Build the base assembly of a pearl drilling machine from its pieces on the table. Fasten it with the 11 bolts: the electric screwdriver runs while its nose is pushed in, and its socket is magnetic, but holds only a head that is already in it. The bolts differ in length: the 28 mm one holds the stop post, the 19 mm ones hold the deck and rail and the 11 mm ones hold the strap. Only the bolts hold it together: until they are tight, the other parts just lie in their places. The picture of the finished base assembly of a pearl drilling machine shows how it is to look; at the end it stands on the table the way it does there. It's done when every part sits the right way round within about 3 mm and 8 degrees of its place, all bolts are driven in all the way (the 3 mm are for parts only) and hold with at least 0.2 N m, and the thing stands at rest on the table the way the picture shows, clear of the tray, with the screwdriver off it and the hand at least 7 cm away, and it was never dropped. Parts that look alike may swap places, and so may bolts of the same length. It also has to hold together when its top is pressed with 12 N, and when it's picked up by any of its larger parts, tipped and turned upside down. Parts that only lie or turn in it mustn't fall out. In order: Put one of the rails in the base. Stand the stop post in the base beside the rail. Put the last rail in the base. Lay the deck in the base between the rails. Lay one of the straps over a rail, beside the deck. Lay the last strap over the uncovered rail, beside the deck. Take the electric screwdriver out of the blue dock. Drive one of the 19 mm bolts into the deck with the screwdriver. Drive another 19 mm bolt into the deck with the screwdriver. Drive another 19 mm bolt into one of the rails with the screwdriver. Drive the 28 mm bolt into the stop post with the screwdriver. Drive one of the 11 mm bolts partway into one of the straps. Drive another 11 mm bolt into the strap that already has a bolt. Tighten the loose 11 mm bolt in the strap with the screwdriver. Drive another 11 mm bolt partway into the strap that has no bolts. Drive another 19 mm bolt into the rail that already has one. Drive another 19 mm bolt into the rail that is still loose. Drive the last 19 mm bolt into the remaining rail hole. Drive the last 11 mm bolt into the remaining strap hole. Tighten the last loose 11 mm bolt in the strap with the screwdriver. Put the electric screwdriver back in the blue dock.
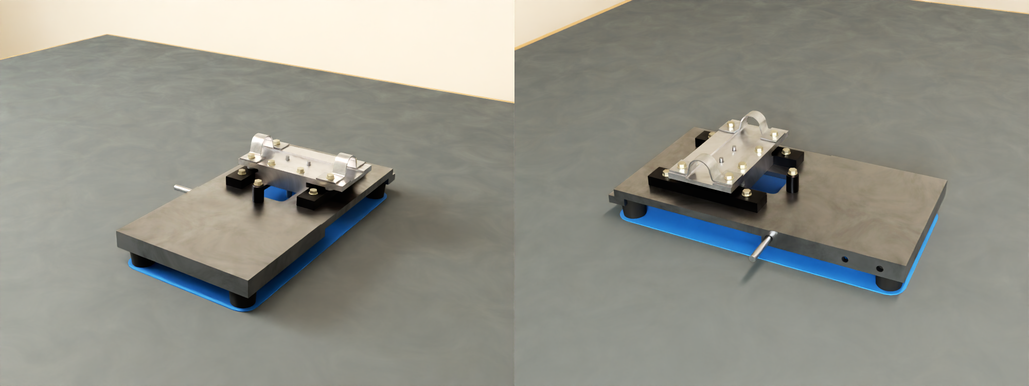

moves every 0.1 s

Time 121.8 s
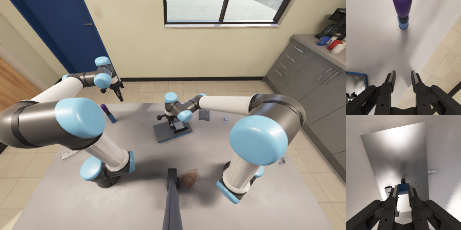C553 R493688370499600500483500599022 L395658410501600499457501590035

R500482500 L450501508500523501500
R500491500 L450503505500522500500
L450505502500522500500
L450507499500522501500
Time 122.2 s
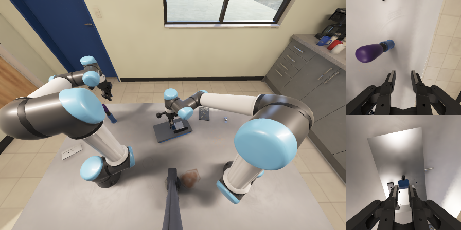C553 R493683370499600500483500599022 L372659413501600499490502600035

L452508497501521501500
L452511496500521501500
L451515494500522501500
L453518491500523501500
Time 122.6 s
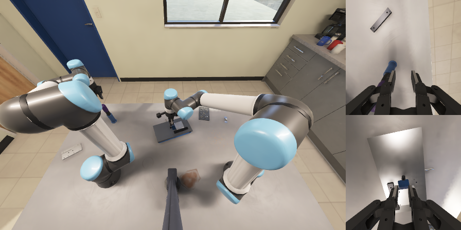C553 R493683370499600500483500599022 L351664411501600499524501597035

L456520490500523501500
L458523488500523501500
L459526486500523501500
L461529484500523501500
